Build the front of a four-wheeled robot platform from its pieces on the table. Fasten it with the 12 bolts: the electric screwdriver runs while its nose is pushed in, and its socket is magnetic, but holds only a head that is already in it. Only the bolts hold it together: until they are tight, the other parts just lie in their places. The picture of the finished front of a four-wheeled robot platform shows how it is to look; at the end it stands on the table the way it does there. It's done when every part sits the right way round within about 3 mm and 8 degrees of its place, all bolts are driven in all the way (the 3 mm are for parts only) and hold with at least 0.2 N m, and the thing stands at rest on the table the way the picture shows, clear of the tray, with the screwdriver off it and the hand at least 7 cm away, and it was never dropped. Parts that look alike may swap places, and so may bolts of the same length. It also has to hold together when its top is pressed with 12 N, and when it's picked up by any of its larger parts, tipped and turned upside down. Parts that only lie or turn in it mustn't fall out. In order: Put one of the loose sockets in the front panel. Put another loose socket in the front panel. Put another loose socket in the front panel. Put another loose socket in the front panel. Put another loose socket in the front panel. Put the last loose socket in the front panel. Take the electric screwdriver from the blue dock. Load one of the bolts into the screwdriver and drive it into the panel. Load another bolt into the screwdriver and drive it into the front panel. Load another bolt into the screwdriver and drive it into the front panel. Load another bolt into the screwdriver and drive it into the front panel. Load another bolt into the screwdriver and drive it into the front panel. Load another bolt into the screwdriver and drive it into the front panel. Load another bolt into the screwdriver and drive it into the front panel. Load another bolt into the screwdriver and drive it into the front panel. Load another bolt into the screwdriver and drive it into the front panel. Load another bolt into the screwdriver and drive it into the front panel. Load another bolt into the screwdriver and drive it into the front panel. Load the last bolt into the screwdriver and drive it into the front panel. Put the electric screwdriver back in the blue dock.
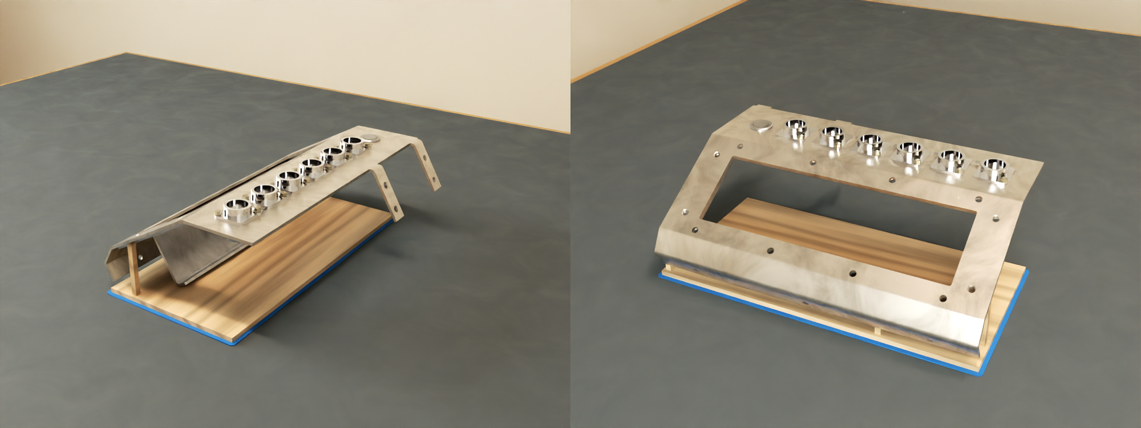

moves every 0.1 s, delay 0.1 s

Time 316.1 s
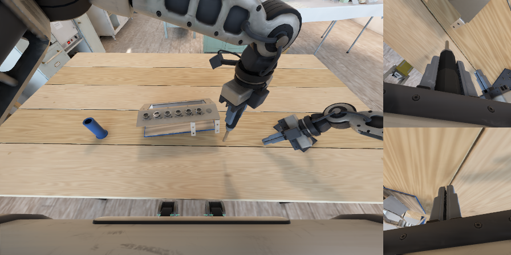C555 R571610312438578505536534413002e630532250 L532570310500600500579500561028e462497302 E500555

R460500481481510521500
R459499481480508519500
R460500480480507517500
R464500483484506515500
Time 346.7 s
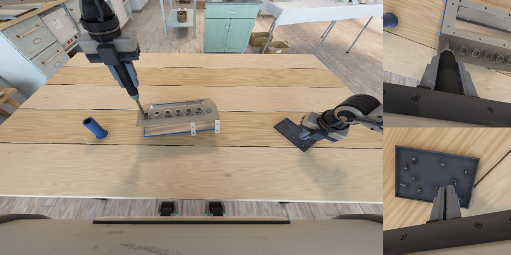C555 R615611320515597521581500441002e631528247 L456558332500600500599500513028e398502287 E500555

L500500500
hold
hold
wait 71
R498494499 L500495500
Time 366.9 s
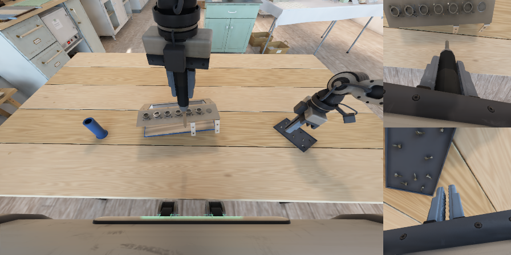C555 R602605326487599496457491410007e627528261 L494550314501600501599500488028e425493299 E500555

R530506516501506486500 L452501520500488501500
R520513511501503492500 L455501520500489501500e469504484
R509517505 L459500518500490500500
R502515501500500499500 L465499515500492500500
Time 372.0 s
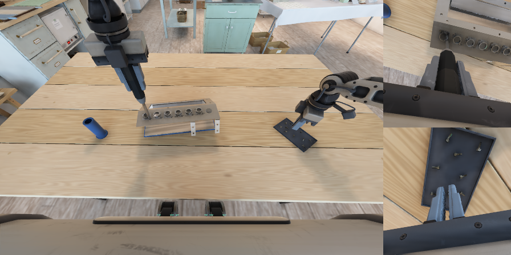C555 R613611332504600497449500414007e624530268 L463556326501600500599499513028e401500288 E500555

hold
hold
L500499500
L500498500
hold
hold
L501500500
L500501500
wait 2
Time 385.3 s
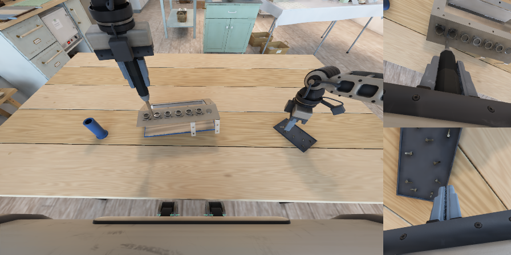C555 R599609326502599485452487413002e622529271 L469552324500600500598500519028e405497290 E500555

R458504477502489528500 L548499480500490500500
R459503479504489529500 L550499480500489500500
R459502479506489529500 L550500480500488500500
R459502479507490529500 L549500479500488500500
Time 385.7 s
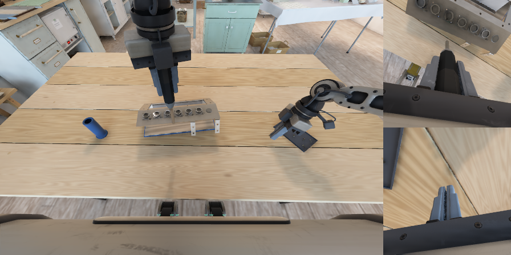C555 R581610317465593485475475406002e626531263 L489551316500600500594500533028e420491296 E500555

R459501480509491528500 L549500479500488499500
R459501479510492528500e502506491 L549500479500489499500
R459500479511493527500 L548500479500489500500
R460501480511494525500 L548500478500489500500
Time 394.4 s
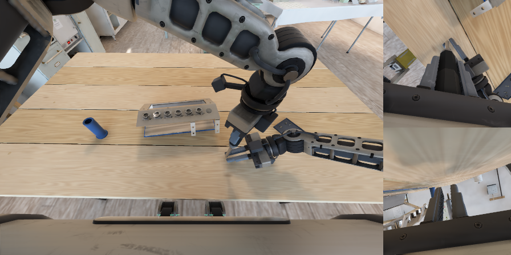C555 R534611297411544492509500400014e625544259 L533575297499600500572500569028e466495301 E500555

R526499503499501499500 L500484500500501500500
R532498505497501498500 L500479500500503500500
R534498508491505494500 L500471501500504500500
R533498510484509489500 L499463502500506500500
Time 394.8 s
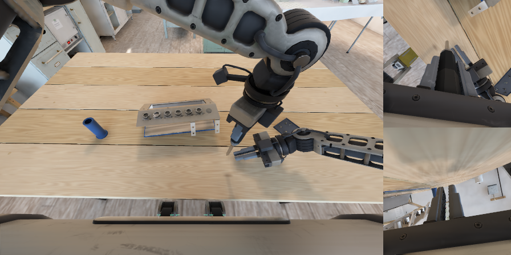C555 R544611298411545492508498400007e627542256 L533569297499600500574500567028e465493300 E500555

R531497510480512486500 L491460506500508500500
R530497510479514484500 L480462511500511500500
R529498509478516484500 L468472517500512499500
R527498510479518484500 L460485521500511500500
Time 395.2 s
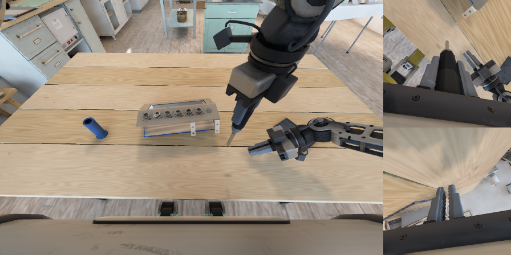C555 R557609302420560492489472405007e629536254 L529553299499600500581500558028e458487299 E500555

R526499510480519484500 L456495524500511500500
R525499509481520484500 L455499525500511500500
R525498508483521483500 L454501525500511500500
R525497508484522483500 L455501525500511501500
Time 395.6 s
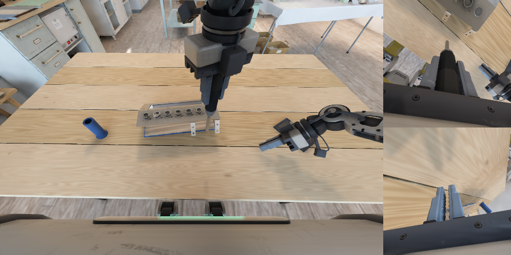C555 R569609306434575492455452424007e629532253 L511549309501600500590499544028e440488300 E500555

R525497508485523484500 L455500525500511501500
R525498507486523485500 L453499525500510500500
R524498507487524484500e500493503 L453499525500509500500e464507490
R524497508488525484500 L454500525500509500500
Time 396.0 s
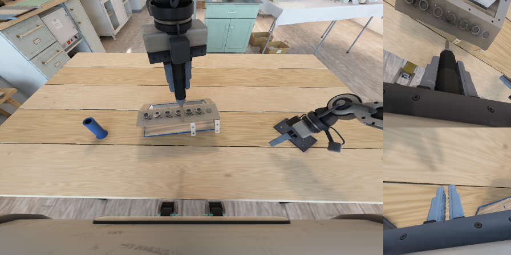C555 R581608310453588493420455460007e630529252 L489550321501600500596499527028e418493297 E500555

R526497509490525484500 L457500523500508500500
R528498509491526484500 L459501520500507501500
R528496510493527484500 L467501516501505501500
R529495510494527485500 L476502513501504500500
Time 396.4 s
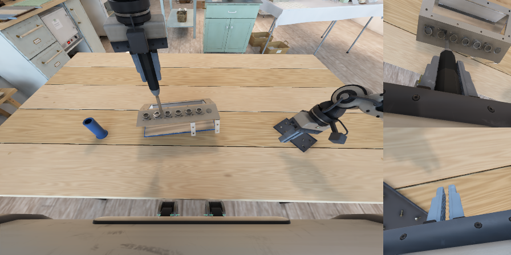C555 R591607313470595494405470494007e630528253 L472550330500600500599500517028e410497294 E500555

R530496510496526485500 L486504508
R531496510497525486500 L494507503
R527501508498521488500 L499507500
R521508506499515491500 L500505499
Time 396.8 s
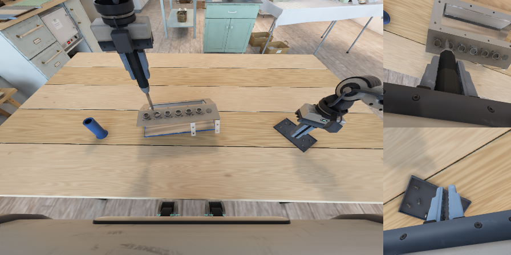C555 R604605318490599495406492533007e629527255 L465553333500600501599499513028e406499292 E500555

R512514504500508495500
R505517502 L500501500
R502513500
R500506500500500500500
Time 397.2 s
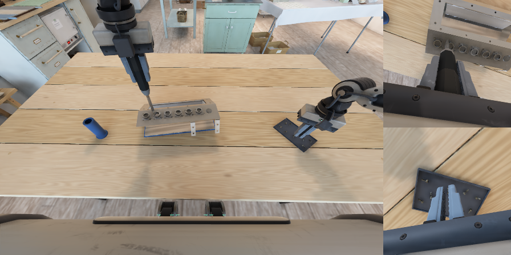C555 R610611320497600495412500547007e628528258 L465554333500600501599500513028e405500292 E500555

hold
hold
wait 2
L501499500
L501500499
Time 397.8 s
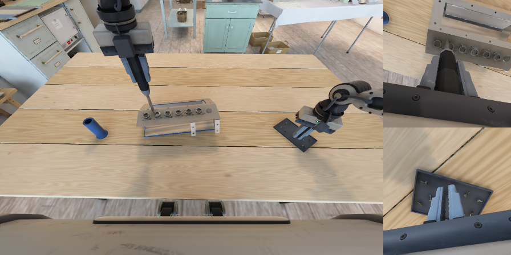C555 R610611320497600495412500547007e628529258 L465554333500600501599500513028e405500292 E500555

L501501499
L500502499
hold
L500502500
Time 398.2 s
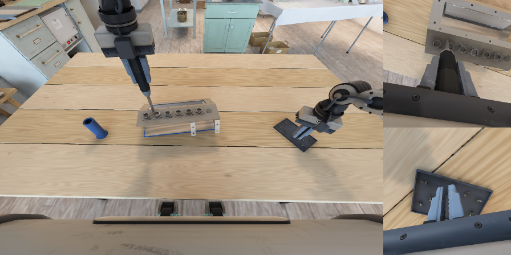C555 R610611320497600495412500547007e628529258 L465555333500600501599499513028e405500292 E500555

hold
hold
hold
L500499499
hold
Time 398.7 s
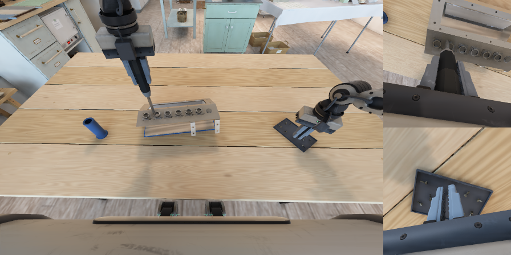C555 R610611320497600495412500547007e628529258 L466556333500600501599500513028e405500292 E500555

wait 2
L500500500
L500502500499501500500
hold
L500501500
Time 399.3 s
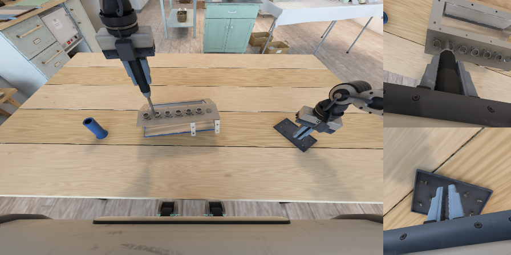C555 R610611320497600495412500547007e628529258 L465556333500600500599500513028e405501292 E500555

hold
hold
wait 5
L501499500
L501498500
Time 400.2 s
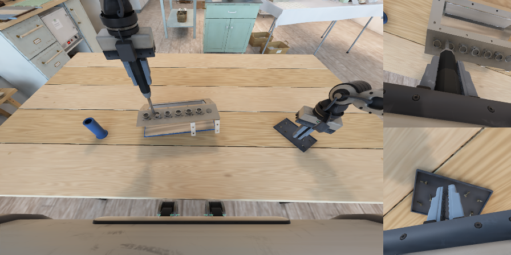C555 R610611320497600495412500547007e628529258 L465557333500600500599500513028e405501293 E500555

hold
L500499500
L500500500
L500501501
hold
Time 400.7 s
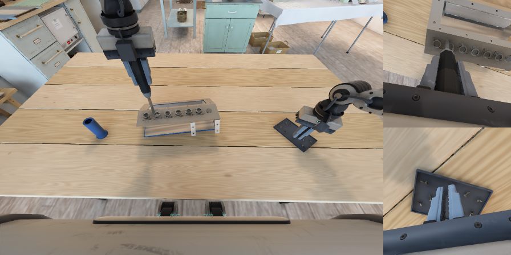C555 R610611320497600495412500547007e628529258 L466557333500600500599500513028e406501293 E500555

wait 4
L500500500
L500499500
L500498500
hold
hold
L500500500
L500501500
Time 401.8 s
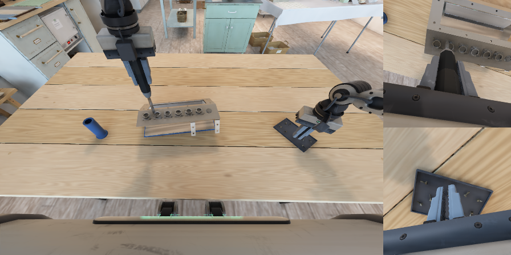C555 R610611320497600495412500547007e628529258 L466556333500600500599500513028e406501293 E500555

L500501500
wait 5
L500500500
L499498500
hold
hold
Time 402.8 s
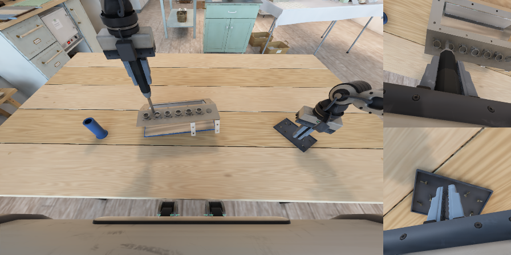C555 R610611320497600495412500547007e628529258 L465557333500600500599500513028e406501293 E500555

L500500500
L500501500
hold
hold
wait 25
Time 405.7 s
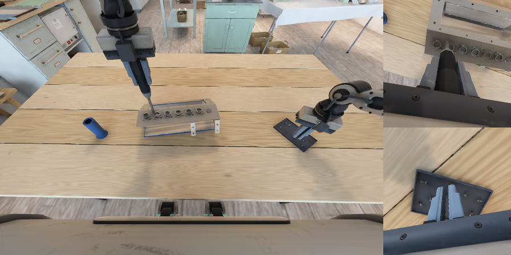C555 R610611320497600495412500547007e628529258 L465557333501600500599500513028e405501293 E500555

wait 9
R501502501498500501500 L500501499
R501504501495501503500 L501503499
R501505502492502505500 L501505499
R502506503490502506500 L500506499
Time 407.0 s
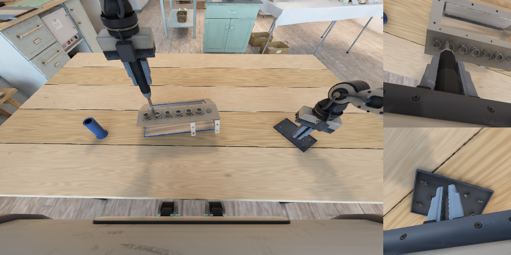C555 R610612320495600492412500547007e628529260 L465557333500600500599500513028e405501293 E500555

R502506502490502505500e491503520 L500505499500500500500
R501505502492501504500
R500504502496501502500 L500505500
R500504501
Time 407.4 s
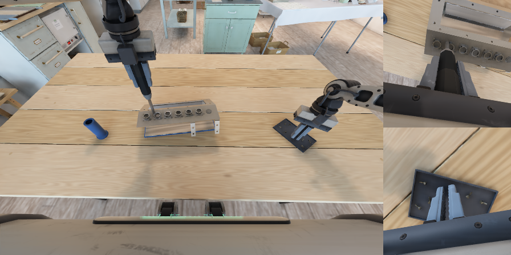C555 R611616321487597478413500550007e624532268 L466558333500600501599500513028e405502293 E500555

R500503501
R500503501
R499503501
R500504500
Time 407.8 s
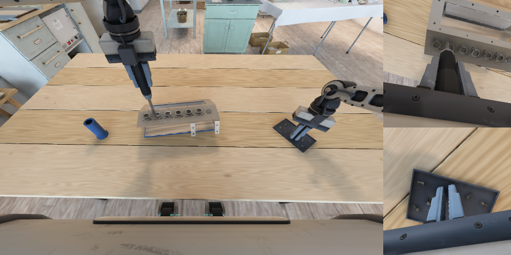C555 R611617321487597478413500550007e623533269 L466559333500600501599500513028e405502293 E500555

hold
hold
R501502500499500500493
L500504500
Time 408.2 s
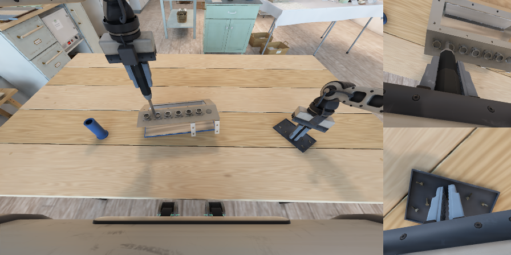C555 R611617322487597478413500550007e623533269 L466559333500600501599500513028e405502293 E500555

hold
hold
L500504500
hold
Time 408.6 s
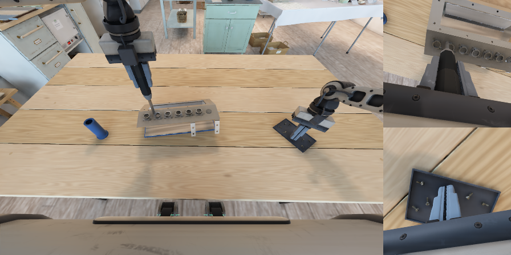C555 R611617322487597477413500550002e623533269 L466559333500600501599500513028e405502293 E500555

hold
R500498500 L500504500
R500493500
R500488500 L500504500
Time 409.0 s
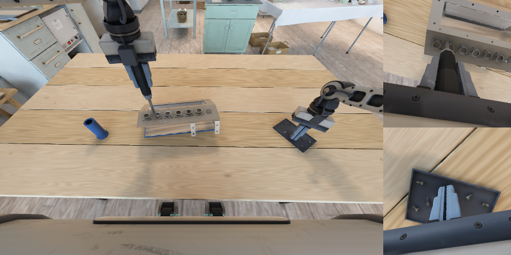C555 R611617321487596477413500550002e623533269 L466559333500600501599500513028e405502293 E500555

R500487500 L500504500
R499491501
hold
R500500500 L500504500
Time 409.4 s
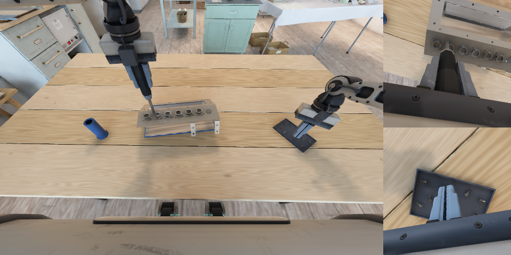C555 R611612322487597478413500550002e624531268 L466559333500600501599500513028e405502293 E500555

hold
hold
L500504500
hold
